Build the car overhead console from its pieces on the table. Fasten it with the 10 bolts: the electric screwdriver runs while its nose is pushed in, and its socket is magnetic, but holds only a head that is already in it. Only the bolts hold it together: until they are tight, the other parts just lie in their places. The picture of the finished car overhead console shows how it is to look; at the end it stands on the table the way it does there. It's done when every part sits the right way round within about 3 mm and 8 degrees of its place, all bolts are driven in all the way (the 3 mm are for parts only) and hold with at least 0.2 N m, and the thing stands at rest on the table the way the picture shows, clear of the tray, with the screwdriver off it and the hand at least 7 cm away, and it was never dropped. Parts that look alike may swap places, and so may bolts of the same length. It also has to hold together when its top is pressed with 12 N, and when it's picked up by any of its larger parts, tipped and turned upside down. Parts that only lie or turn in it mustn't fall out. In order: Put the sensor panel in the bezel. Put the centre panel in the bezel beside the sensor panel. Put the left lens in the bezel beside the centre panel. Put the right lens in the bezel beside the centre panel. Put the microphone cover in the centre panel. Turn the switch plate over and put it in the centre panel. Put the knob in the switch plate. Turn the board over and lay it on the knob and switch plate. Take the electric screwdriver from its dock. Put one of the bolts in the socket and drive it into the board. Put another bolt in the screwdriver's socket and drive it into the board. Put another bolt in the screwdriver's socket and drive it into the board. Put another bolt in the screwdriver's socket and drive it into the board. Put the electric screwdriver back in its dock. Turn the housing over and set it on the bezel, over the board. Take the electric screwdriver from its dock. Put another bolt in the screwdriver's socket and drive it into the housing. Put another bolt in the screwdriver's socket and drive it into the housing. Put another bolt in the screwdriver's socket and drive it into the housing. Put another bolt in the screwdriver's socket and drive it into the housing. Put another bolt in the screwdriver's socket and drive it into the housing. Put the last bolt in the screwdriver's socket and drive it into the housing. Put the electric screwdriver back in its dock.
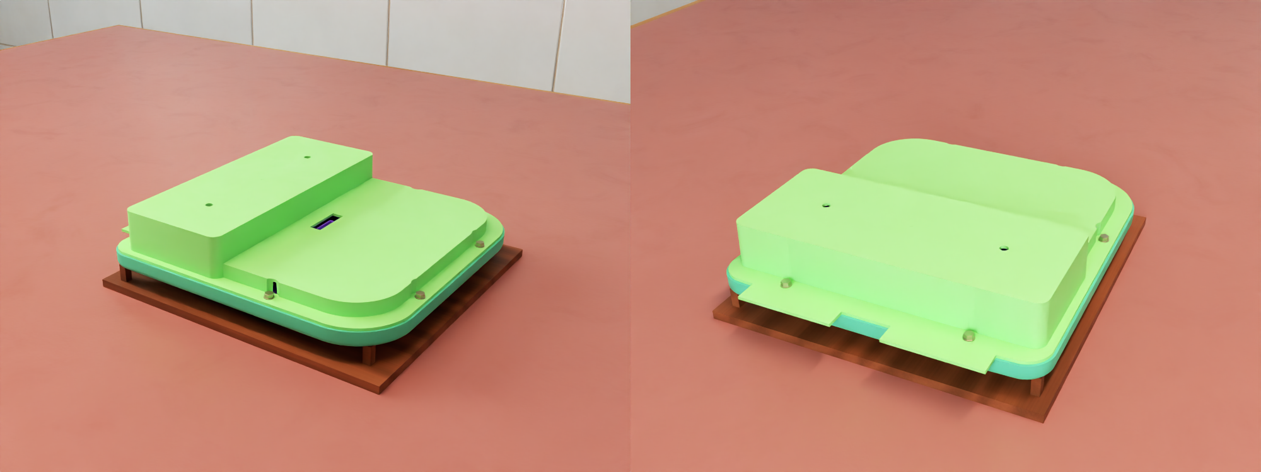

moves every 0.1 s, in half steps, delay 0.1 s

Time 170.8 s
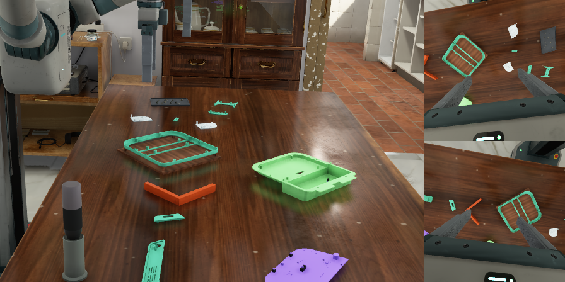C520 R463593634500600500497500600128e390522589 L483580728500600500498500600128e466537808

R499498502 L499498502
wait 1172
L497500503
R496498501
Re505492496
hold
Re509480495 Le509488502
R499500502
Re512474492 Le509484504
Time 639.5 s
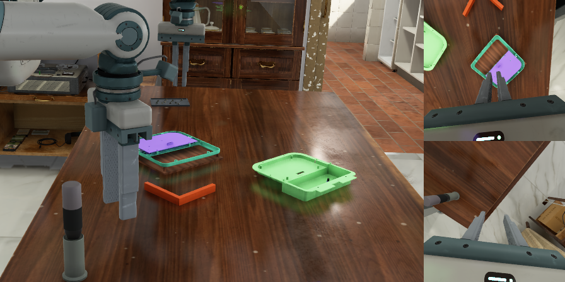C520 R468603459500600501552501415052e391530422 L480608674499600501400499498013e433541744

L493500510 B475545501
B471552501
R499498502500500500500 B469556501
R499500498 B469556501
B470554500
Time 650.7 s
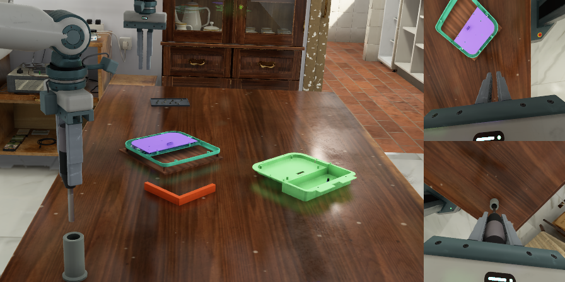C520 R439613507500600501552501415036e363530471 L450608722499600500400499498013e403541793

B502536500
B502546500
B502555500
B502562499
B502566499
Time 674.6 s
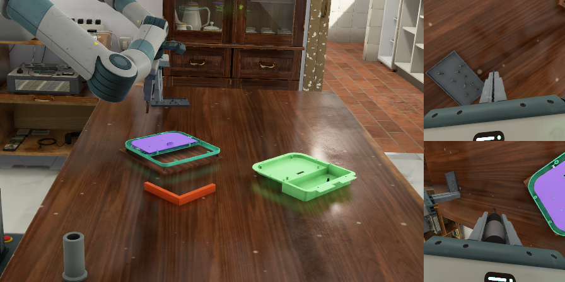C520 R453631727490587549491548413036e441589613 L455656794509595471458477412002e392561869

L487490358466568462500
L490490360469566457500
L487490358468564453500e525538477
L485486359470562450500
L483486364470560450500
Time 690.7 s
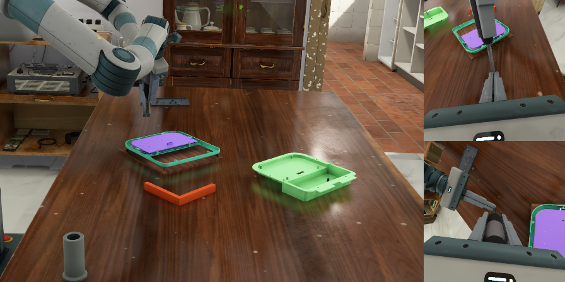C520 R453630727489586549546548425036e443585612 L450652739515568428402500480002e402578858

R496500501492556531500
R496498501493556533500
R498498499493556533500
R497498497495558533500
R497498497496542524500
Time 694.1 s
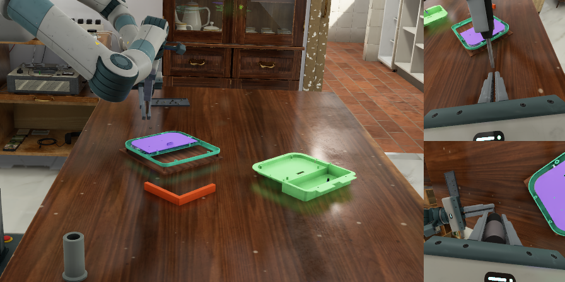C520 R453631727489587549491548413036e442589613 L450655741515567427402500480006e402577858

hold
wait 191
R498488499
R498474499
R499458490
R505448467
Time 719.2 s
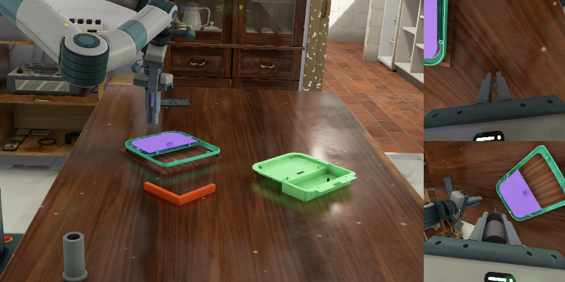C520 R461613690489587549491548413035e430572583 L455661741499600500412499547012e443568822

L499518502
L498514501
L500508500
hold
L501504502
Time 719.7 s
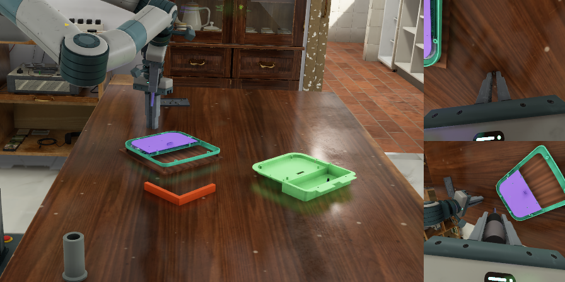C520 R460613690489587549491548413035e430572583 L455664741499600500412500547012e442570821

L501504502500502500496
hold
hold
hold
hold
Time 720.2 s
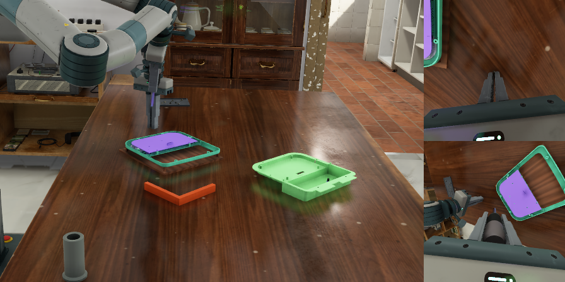C520 R460613690489587549491548413035e430572583 L455664741500600500412500548006e442570821

hold
L499504502500500500497
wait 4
L499504502500500500497
L498498501
L498484501500498500500
L496470499494494502500
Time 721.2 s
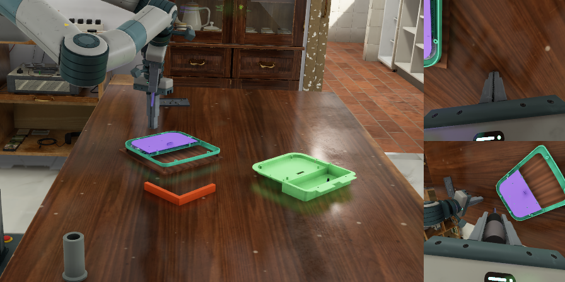C520 R461613690489587549491548413035e430572583 L455664741500600500412500548002e442570821

L492460502477480500500
L487464504459466501500
L483472507438450501500
L485478506426442504500
L485480506419438508500e356530638
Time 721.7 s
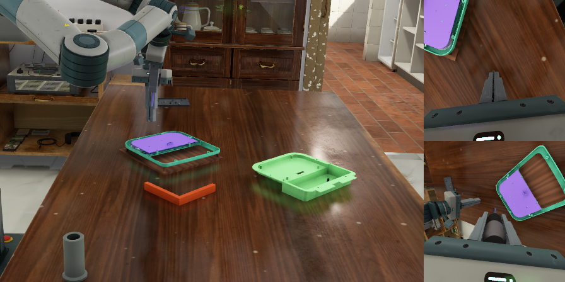C520 R461613690489587549491548413035e430572583 L454658741501597477404508528002e434570834

L487480506418440512500
L489480505425446515500
L493484504435456514500
L498494499455470510500
L502504491474484505500
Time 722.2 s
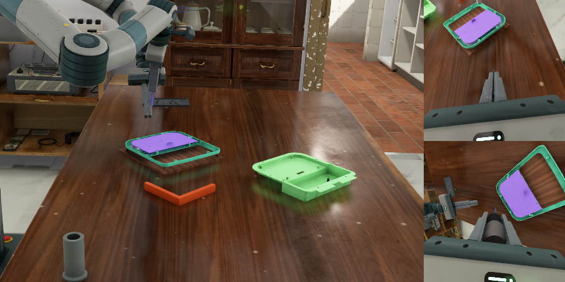C520 R460613690489587549491548413035e430573583 L451654742511574433401503486002e407575856

L503508489488492501500
L500508492
L498504494
hold
hold
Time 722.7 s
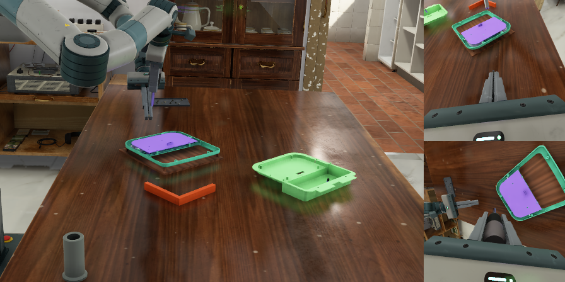C520 R461613690489587549491548413035e430573583 L452656741514568428402500481002e403578858

hold
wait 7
R496500509
R494506524
R489514549
R483522571
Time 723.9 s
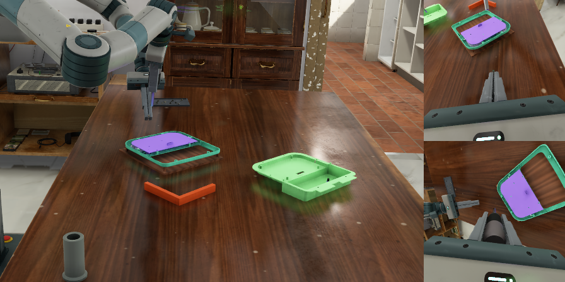C520 R460614692489587549491548413035e431573584 L452656740514568428402500481002e403578858

R477528589
R476532600501500498500
R475532605
R476530606
R479532595e531534581
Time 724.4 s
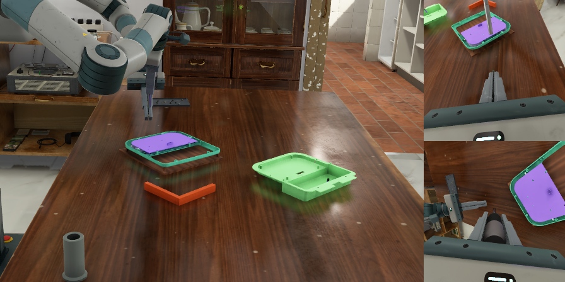C520 R456621711490587549491548413035e438581598 L452656741514568428402500481002e403578858

R485536579
R490538555
R493536535
R495528518
R496516509
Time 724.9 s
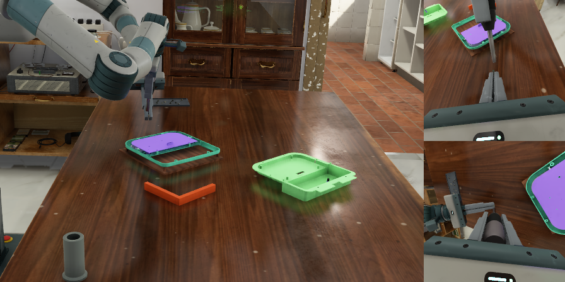C520 R453629725490587549491548413035e442587611 L452656741514568428402500481002e403578858

R497508503
hold
R498500499
hold
hold
hold
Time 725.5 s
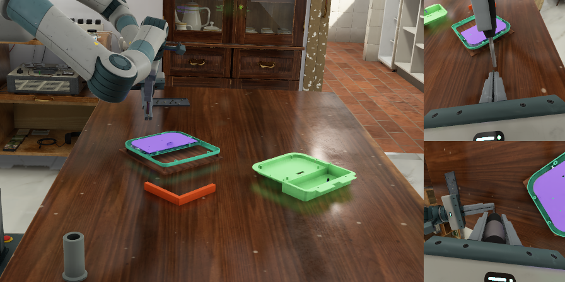C520 R453631726490587549492548413035e441589612 L452656741514568428402500481002e403578858

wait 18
L495494495
L493490491
L491486490
L493486490
L495486491
L496490493
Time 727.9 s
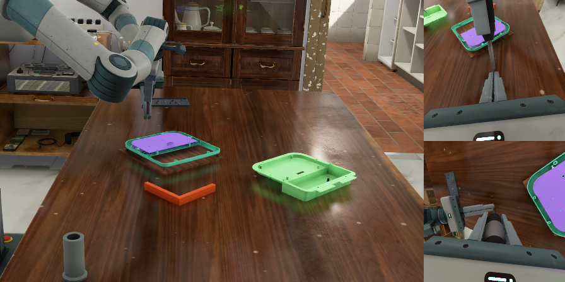C520 R453631726490587549491548413035e441589612 L451654740514568428402500481002e403578858

L496492495
L495494495
L498496494
L502498493
L503498497
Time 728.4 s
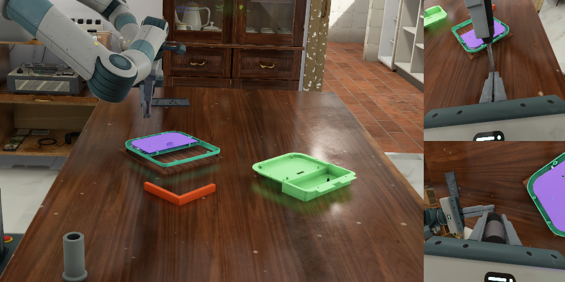C520 R453631726490586549492549413035e441589612 L451653739514568428402500481002e403578857

L502496501
R496498501 L498496501
L496496499
L496498495
L501498496
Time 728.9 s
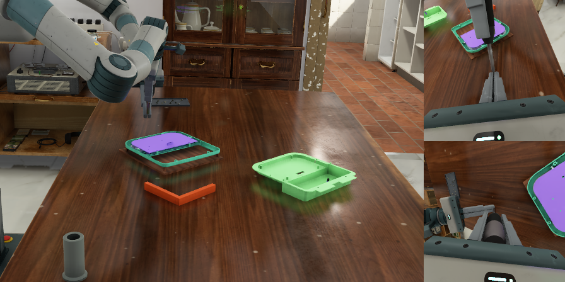C520 R453631726491586549491549413035e441589612 L451653739514568428402500481002e403578857

L503496497
R496498501501498498500 L502494499
R496498499502482491500
R496498499503462481500 L497496497
R496498499505448474500
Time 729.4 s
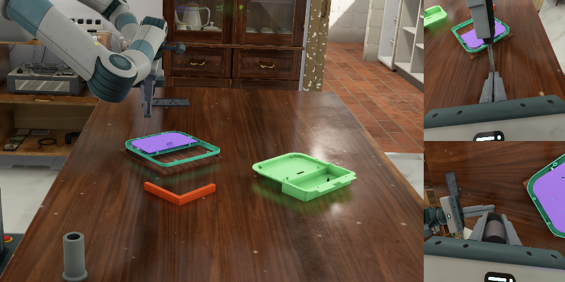C520 R454631726491587549494549413035e441589612 L451653739514568428402500481002e403578857

R496498499506442469500
R498498499506440469500
R496498499506440469500
R496498501506442469500
R496498501506442469500
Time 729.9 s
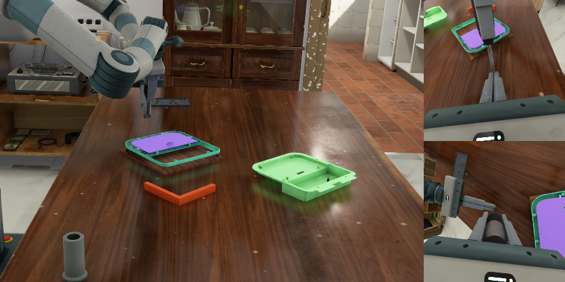C520 R453631726490587549538549421035e443586611 L451653738514568428402500481001e403578857

R496498499506442469500e510480497
R496498499506442469500
R495498497508442469500
R495498497506446471500
R495496497504470484500 L499496496
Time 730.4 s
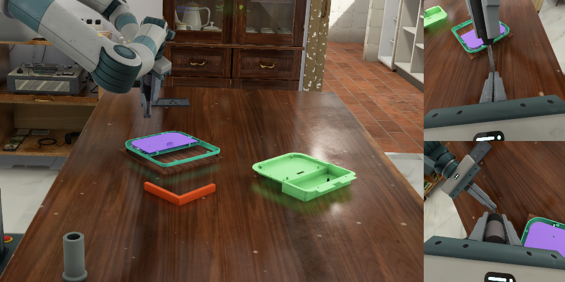C520 R453631727491587549576538447035e444583611 L451653739514568428402500481002e403578857

R496496499500496500500
R496496499498508507500
R496498499498508507500 L499496498
hold
hold
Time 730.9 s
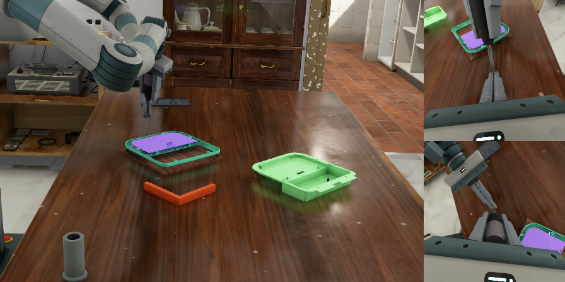C520 R453631726491587549582534455035e445582611 L451653738514568428402500481002e403578857

hold
hold
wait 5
L499498498500498500514
L499498498500498500506
hold
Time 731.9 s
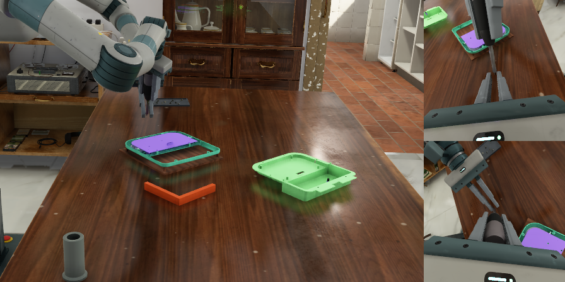C520 R453631726490587549582535455035e445582611 L451653738514568428402500481014e403578857

R498496499
hold
L498500499
L498504501
L497508503
L498510507
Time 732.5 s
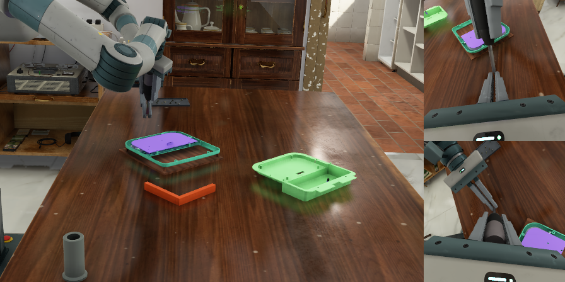C520 R453631726490587549582535454035e445582611 L451653738514568428402500480006e403578857

L496512507
L496512507
hold
L498504501
Le508494498
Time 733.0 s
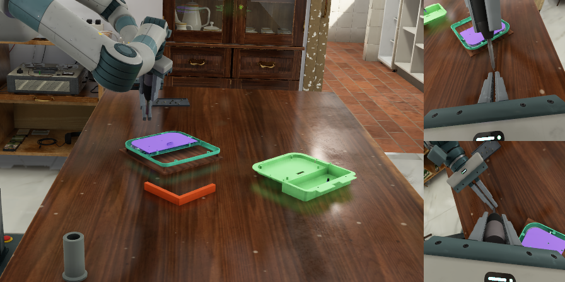C520 R453631726490587549582535454035e445582611 L451656740514568428402500480006e402579857

hold
hold
L498498499
hold
hold
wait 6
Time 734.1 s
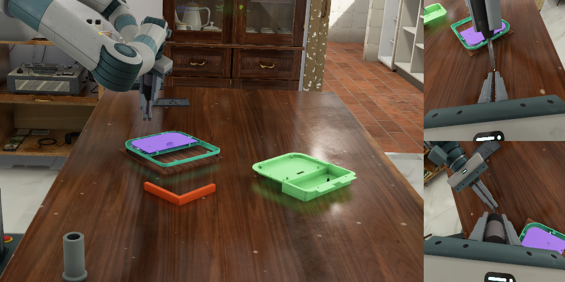C520 R453631726490587549582535454035e445582611 L451656740514568428402500480006e403578857

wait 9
R499494496 L498496501
R499478488 L496488516502502499500
R502460470498500499500 L498480536506504498503
R506456434489500497500 L507484569515510496500
R513466399478500496500 L518492595526514495500
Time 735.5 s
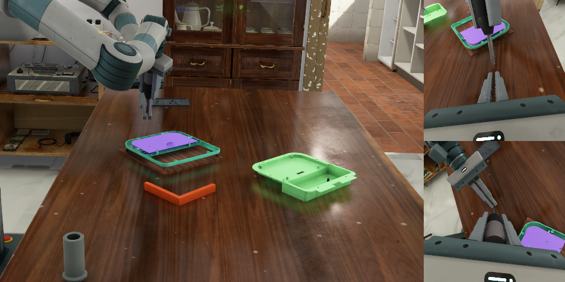C520 R453629725490587549582535454035e445581609 L451655742514569429402500481007e402576859

R520478370470500496500 L528498615535520492500
R528488355465500495500e493434438 L534500623540522493500
R530490348463500494500 L536500627542524493500e509446516
R529492344460500492500 L536500629543524492500
R524490348460500492500 L535500632544524494500
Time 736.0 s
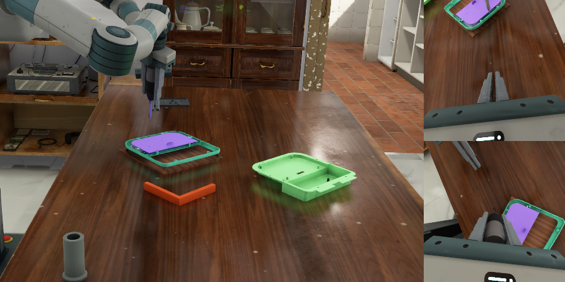C520 R458625700494595531583522449035e443569597 L456654765509583445400508495007e401565864

R519490353461500494500 L537500633543524496500
R518494362465500493500 L537498633543524498500
R517504377467500495500 L540496634541526499500
R511520414478500496500 L542496634542526501500e525470493
R507532452487500497500 L543498631542526501500
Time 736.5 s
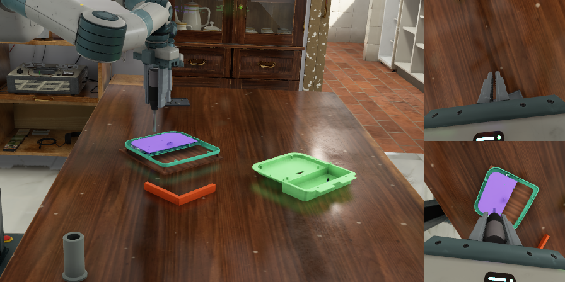C520 R463624671499600506583504445035e439560586 L464654792504595470402509515007e402557866

R501530483 L543498625542526501500
R501522496 L538500614538524502500
L528508584529518500500
R499502498 L515516552519512501500
L505518524
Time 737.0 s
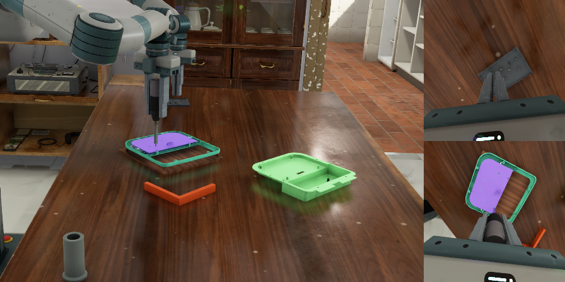C520 R465629666500600500584500445035e437561585 L472655817500600495406501533007e406553864

L500514508
hold
L498504499
hold
hold
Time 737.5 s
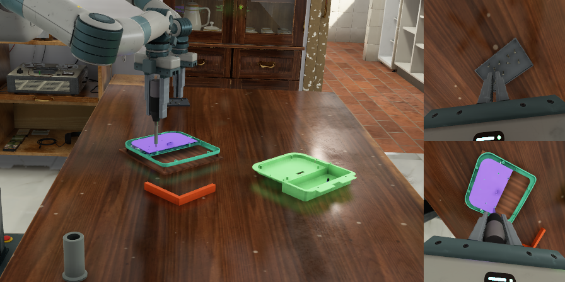C520 R465630665500600500584500445035e437561585 L473658820500600500407500536007e407554863

hold
L498498499
hold
hold
hold
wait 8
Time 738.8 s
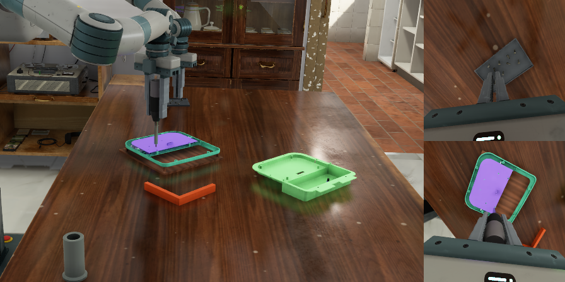C520 R465630665500600500584500445035e437561585 L473658820500600500407500536007e407555863

hold
hold
hold
hold
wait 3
R498498499
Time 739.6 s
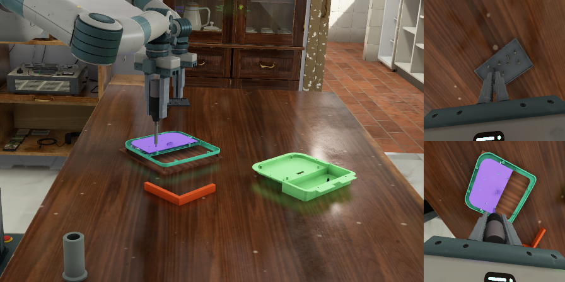C520 R465630665500600500584500445035e437561585 L473658820500600500407500536007e407555863

R500500500
R501504502
R502504501
R502506501
R502504501
R498504501
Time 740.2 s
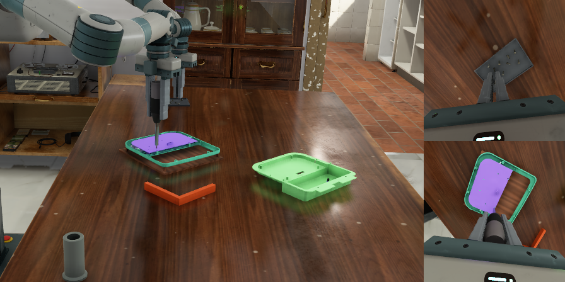C520 R465631666500600500583500445035e437562585 L473658820500600500407500536007e407555863

R498502501
hold
R498500499
R498500499
R498502499
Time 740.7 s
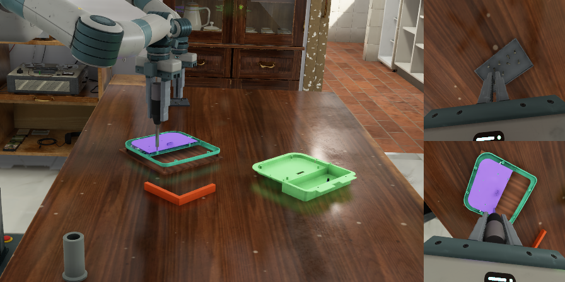C520 R465632666500600500584500445035e437562586 L473658820500600500407500536007e407555863

hold
R498502499
hold
R498502499
hold
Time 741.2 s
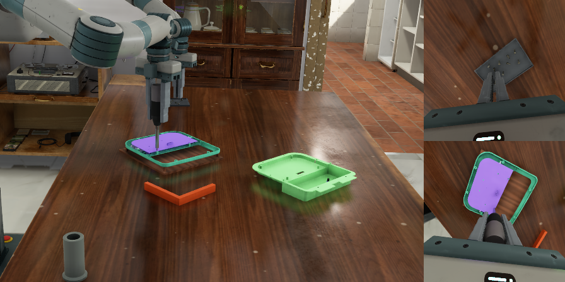C520 R465633666500600500584500445035e437563586 L473658820500600500407500536007e407555863

R498500499
R498500499
hold
hold
hold
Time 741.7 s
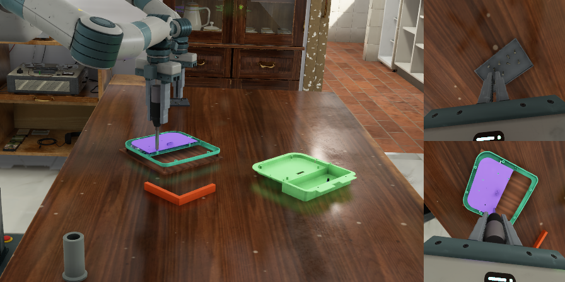C520 R465634666500600500584500445035e437563586 L473658820500600500407500536007e407555863

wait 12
R498502499
R498504499
R498508499
hold
hold
hold
R498506499
